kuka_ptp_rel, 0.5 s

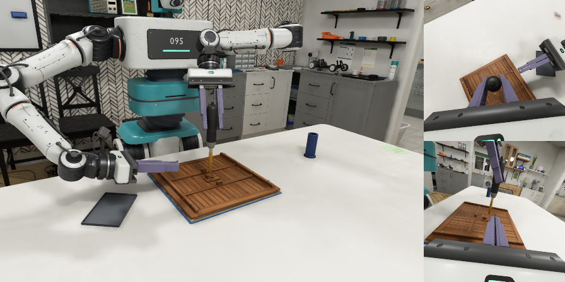R joints 52 62 -88 89 -9 53 -126, 423 -135 100, 7 98 -19, 99 -6 8, 2. L joints 98 20 -93 122 -113 82 -95, 423 -12 205, 46 -17 -87, -35 -94 0, 34. Torso joints 348. Base. Camera 1107 -431 457, -80 49 -35, 51 86 3

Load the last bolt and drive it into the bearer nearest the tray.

R: PTP_REL {A1 -2.38, A2 -1.32, A3 1.00, A4 -0.88, A5 4.07, A6 1.02, A7 0.16}
R: GRIP(0.4)
L: GRIP(0.4)
